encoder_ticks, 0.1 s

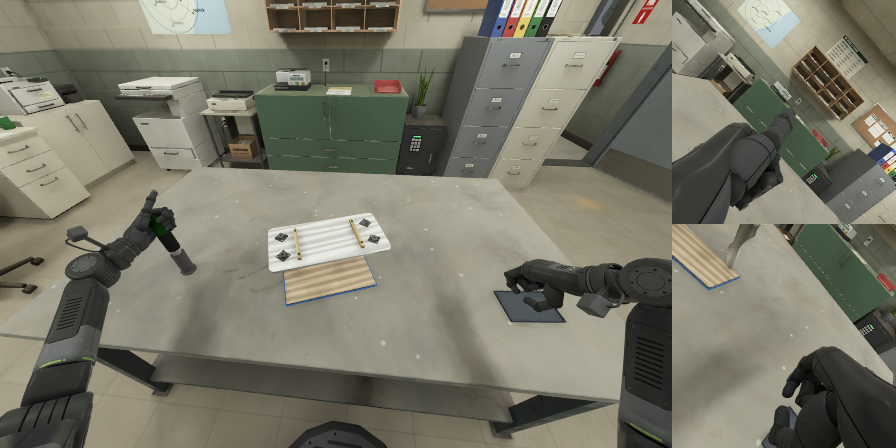R joints 20 32 19 112 52 -101 -23, 436 -370 904, 1 0 -100, 89 46 1, 3, tips 18 34 106, 18 60 108, 7 44 74, -10 40 66, -21 39 60. L joints 14 42 22 71 118 -43 5, 551 522 981, 64 -77 0, -76 -64 -11, 0, tips 65 -95 80, 22 -32 66, 5 -35 72, -11 -32 71, -28 -43 76. Torso joints 275. Base. Head 7 38. Camera 104 12 1374, 75 10 -65, 13 -99 -1
2276,2412,2262,3317,2644,896,1785,3,18,34,106,18,60,108,7,44,74,-10,40,66,-21,39,60,2210,2526,2302,2856,3387,1563,2106,0,65,-95,80,22,-32,66,5,-35,72,-11,-32,71,-28,-43,76,275,0,0,2048,2132,2477

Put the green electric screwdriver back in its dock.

2276,2412,2262,3317,2644,896,1785,3,18,34,106,18,59,108,7,44,74,-10,40,66,-21,39,60,2211,2526,2300,2854,3386,1563,2106,1,67,-91,84,28,-109,112,5,-95,122,-13,-69,112,-30,-60,95,275,0,0,2048,2132,2477
